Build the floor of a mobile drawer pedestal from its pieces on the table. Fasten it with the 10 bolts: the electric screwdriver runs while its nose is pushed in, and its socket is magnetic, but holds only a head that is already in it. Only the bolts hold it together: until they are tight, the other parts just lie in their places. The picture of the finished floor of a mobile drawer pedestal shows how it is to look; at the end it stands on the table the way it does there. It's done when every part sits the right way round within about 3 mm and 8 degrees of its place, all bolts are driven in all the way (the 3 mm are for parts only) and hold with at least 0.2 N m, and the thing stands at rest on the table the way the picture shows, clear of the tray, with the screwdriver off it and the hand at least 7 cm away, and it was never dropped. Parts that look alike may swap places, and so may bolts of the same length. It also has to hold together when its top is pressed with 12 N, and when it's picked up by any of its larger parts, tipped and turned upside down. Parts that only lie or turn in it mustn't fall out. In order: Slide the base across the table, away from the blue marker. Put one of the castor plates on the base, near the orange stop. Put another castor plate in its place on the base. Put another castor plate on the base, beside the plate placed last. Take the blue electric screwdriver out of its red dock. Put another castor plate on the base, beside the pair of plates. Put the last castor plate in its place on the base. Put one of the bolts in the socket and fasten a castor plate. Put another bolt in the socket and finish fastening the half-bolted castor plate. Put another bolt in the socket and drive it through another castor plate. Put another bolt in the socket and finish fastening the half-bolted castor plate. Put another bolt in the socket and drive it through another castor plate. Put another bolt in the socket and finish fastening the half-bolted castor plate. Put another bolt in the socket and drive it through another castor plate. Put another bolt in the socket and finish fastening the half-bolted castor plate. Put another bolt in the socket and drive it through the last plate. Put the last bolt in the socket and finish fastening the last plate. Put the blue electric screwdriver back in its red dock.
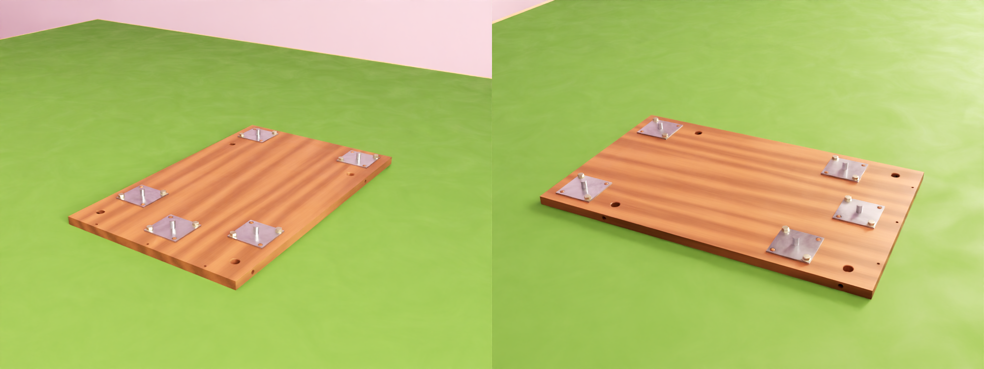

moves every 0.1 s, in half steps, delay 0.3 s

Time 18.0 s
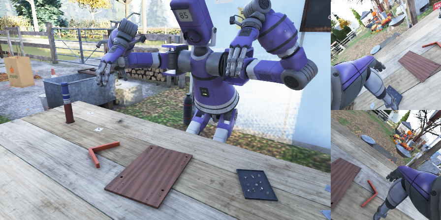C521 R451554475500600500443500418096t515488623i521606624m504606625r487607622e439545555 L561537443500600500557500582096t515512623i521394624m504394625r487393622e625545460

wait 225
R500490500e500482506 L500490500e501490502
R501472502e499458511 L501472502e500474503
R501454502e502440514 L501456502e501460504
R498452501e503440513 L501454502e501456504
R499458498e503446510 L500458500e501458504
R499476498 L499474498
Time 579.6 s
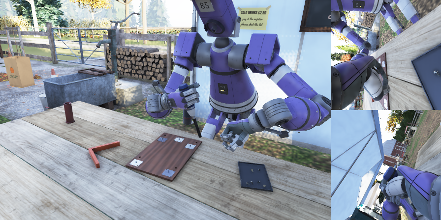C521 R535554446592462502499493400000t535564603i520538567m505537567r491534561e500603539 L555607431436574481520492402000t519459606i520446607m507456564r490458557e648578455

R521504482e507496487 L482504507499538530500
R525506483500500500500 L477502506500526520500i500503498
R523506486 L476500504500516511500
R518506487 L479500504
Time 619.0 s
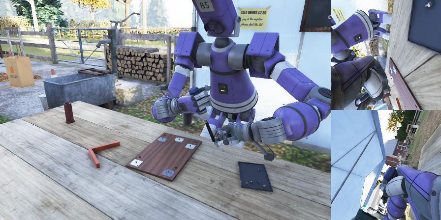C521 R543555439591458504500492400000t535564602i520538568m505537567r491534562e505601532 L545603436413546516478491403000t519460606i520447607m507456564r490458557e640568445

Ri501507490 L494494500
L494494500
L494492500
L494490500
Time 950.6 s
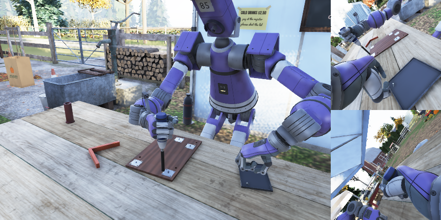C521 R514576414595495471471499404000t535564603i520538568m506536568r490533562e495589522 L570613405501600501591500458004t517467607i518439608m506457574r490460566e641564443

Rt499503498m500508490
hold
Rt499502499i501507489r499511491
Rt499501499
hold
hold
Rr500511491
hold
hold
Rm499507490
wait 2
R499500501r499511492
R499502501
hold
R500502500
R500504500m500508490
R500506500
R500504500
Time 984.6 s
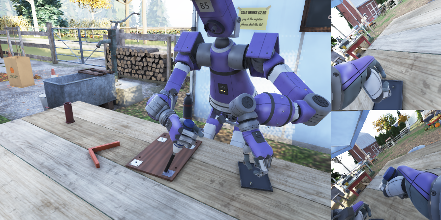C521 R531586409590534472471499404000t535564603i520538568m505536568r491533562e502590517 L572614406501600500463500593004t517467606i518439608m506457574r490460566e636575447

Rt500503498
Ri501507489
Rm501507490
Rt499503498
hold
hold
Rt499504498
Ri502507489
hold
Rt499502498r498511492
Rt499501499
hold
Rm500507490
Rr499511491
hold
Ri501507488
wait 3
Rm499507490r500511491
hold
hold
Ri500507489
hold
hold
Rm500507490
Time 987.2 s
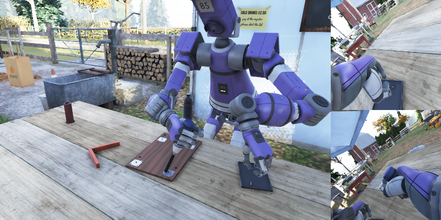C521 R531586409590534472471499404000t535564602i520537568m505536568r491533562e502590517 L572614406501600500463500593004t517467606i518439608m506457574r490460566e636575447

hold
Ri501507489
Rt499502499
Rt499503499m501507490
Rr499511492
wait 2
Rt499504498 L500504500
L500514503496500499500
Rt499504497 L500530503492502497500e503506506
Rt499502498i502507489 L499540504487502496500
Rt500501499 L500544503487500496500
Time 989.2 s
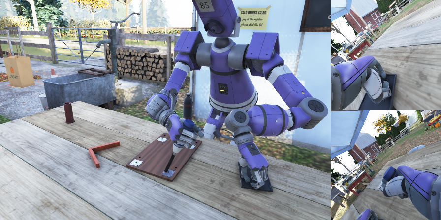C521 R531586409590534472471499404000t535564603i520537568m506536568r491533562e503590517 L572626406504599489464511593004t517467606i518439608m506457574r490460566e636579450

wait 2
Lt501501501
Ri500507489
Rm500507490
L500504500i500499500
Rt499502499
hold
Lt501501502
Rt499503498m501507490
Ri501507489 L500506500t501499501i500502500
Rt498503498 Lt500499500
L500504500t501496499i501504499m500500497r500500497
Rt498503498
Rt499502499 Lm500500497r500500497
Rt500501499 L501504501t500498499i500502499m500500497r500500497
Ri502507489 Lm500500497
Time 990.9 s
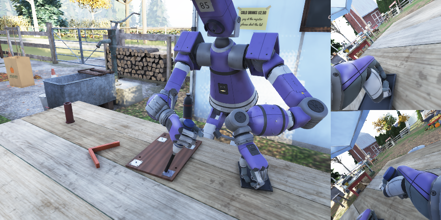C521 R531586409590534472471499404000t534564602i520538568m506536568r491533562e503590517 L572627406504599489464511593001t517465605i518441607m507457573r490460565e636580450

Rm500507490 Lt500499500m500500497r500500497
Lt500499500i500501500m500500497r500499497
Rr498511491 L500504500m500500497
Li500501500m500500497r500499498
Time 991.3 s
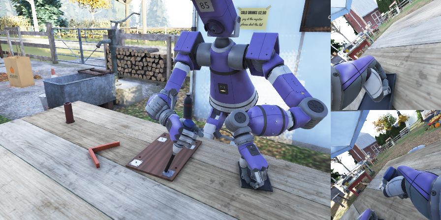C521 R531586409590534472471499404000t535564602i520538568m506536568r491533562e503590517 L572627406504599489464511593000t518462604i519443606m507457570r490460562e636580450

Lt500499501m500499498r500499498
hold
Ri501507489r499511491 Li500501500r500499499
Lt500499500
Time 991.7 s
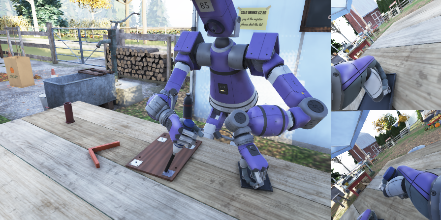C521 R531586409590534472471499404000t535564602i520537568m506536568r490533562e503589517 L572627406504599489464512593000t518461604i519445606m507457566r490459559e636580450

Li500502500
hold
Rm499507490
Lt500499500
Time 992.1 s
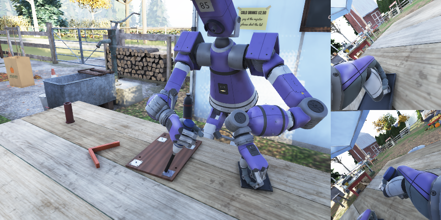C521 R531586409590534472471499404000t535564602i520537568m506536568r490533562e503590517 L572627406504599489464512593000t518460604i519445606m507456564r490458557e636580450

Rr500511491
Ri500507489 Li500502500
hold
hold
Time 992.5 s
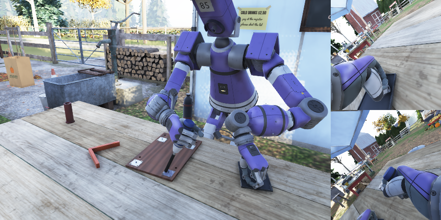C521 R531586409590534472471499404000t535564602i520537568m505536568r490533562e503590517 L572627406504599489464512593000t518459604i519445606m507456564r490458557e636580450

Rm500507490 Le465622595
Rt499502499
L518510501t500498499i500502499
R500498500t499503499m501507490
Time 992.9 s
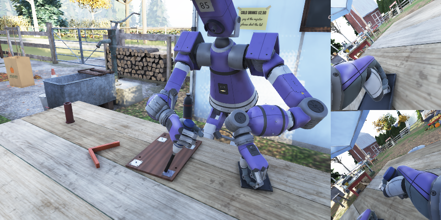C521 R531586409590534472471499404000t535564602i520537568m505536568r491533562e503589517 L572627406504599489464512593000t518459604i519445606m507456564r490458557e636580450

Ri501507488
hold
Lt500498500i500502500
Rt499503498
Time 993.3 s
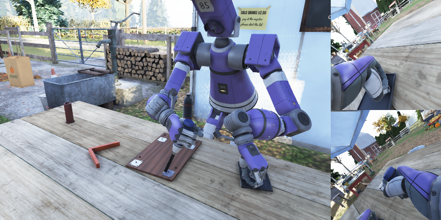C521 R531586409590534472471499404000t535564602i520538568m505536568r491533562e502590517 L572627406504599490464511593000t518459605i519446606m507456564r490458557e631595462

Rt499504498
hold
Rt499503498i502507489
Rt499502499
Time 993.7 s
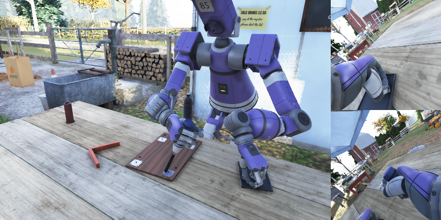C521 R531586409590534472471499404000t535564603i520538568m506536568r491533562e503589517 L572627406504599489464512593000t518459605i519446607m507456564r490458557e631595462

Rt500501499
Rm500507490
Rr499511492 Lt500497499
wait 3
Ri501507489m499507490r498511491
hold
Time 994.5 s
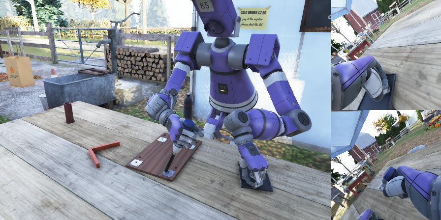C521 R531586409590534472471499404000t535564603i520537568m505536568r490533562e503589517 L572627406504599489464512593000t518459605i519446607m507456564r490458557e631595462

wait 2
R500498500i501507489 L503502500
R500494503500498497500r499511491 L503496500
R501490507499496496500m500507490 L501486499
R500486511499496493500t499502499 L500476500503502500500i501503499
R499482513497496492500 L497470503504508499500t501497499
R499482513499496490500r500511491e492502508 L496472504508520497500
R500482514497494489500m501507490e486500509 L492474506514532494500
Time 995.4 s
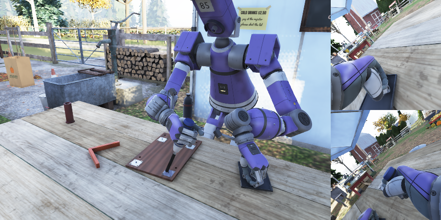C521 R532584410591532474473499404000t535564603i520537568m505536568r490533562e503590517 L572625406504599490464511593000t518459605i519446607m507456564r490458557e631595461

R500482514497494489500 L492480509520544491500i500503498
R500482514497494489500i500507489e490502510 L489482511524556490500
R501482516497494489500 L487486513524560487500
R501482516497496489500 L484486513523562486500
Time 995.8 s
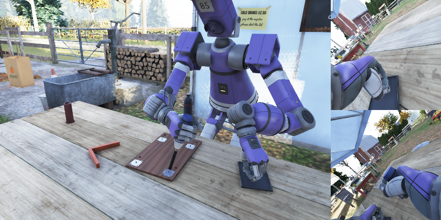C521 R532581413594523476476500403000t535564603i520537568m506536568r491533562e501590519 L571620407506600497481504598000t518459606i520446607m507456564r490458557e632592459

R501482516497496489500 L483486517520564483500e506468477
R501484516497494489500 L484486518514562480500
R501482516497494489500t499503498e496502507 L484486518510564479500
R500482514497494489500m500507490 L483488520506566477500
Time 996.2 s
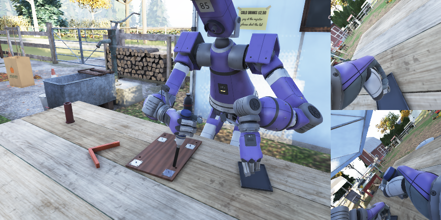C521 R532576416597514479479499402000t535564603i520538568m506536568r491533562e500592521 L569617410518598508524487596000t518459606i519446607m507456564r490458557e635586455

R500482514497494489500i501507488e489500509 L484486521500566477500
R501482516497494489500 L483486523496566479500
R501482516497494489500t498503498r499511492 L486488523491564483500
R501482516497494489500 L487488524490564484500
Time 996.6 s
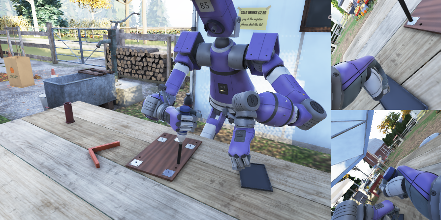C521 R532573419598505483483499402000t535564602i520538568m506536568r491533562e500593522 L566614414536593501562475575000t518459606i519446607m507456564r490458557e635581450

R501482516497496489500t498504498 L487486524486566486500
R501482516497496489500t499502499 L487488524484566487500
R501482516497494489500t500501499 L490490524482566493500
R501482516497494489500e500504506 L492492523482566496500
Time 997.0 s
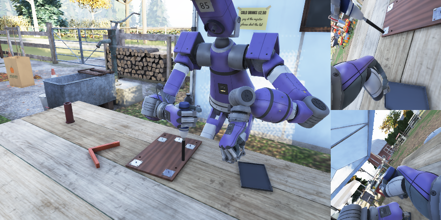C521 R532569422599496486486498401000t534564602i520538568m506536568r491533562e500593523 L563611418543587476586469541000t518459606i519446607m507456564r490458557e635578448

R504482516497494489500t500501499i502507489m499507490 L493496524480566500500
R501482516497494489500e494502508 L494498523482566504500
R501480516497494489500t499502499 L496498521482566507500
R501480516497494489500e493500507 L497498520483568509500
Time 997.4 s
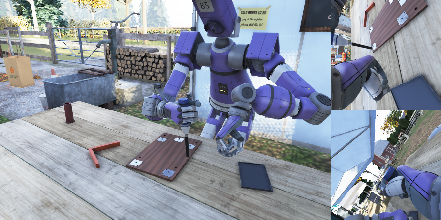C521 R533565426599486490490497401000t535564602i520537568m506536568r491533562e501595525 L560609422528580447594467501000t518459606i519446607m507456564r490458557e640574448

R503480514497494489500 L499500518487566513500
R500480514497496489500m500507490 L497500517490566516500
R503482514497496489500 L499502516492566517500
R503484514497494489500i501507489 L499502513493566518500
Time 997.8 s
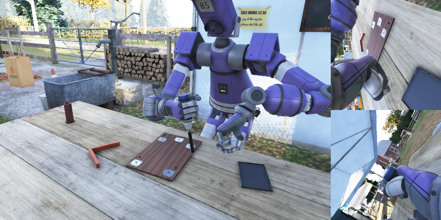C521 R533561429597479494493496400000t535564602i520537568m505536568r491533562e501596526 L558608425499573432589469466000t518459606i519446607m507456564r490458557e652568451

R503484514497494489500e501504504 L499504507496560518500
R503482514496496490500 L497502503497558520500
R503484514497496492500e496502507 L496502504501558518500
R504484513499494490500r498511491 L494502506504562518500
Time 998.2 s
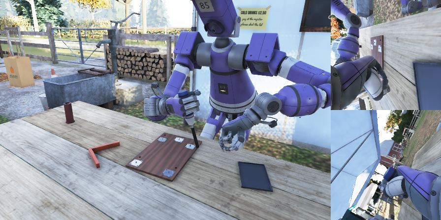C521 R533557432595469498497495400000t535564602i520537568m505536568r491533562e502597527 L556608430455566440563475426000t518459606i519446607m507456564r490458557e662558454

R507488513499496490500m501507490e500504506 L493500507506566520500
R513492513497496492500 L492500506509568520500
R518498513 L489500506509564520500
R524502510499498499500r499511491 L484500507507556516500e428540473
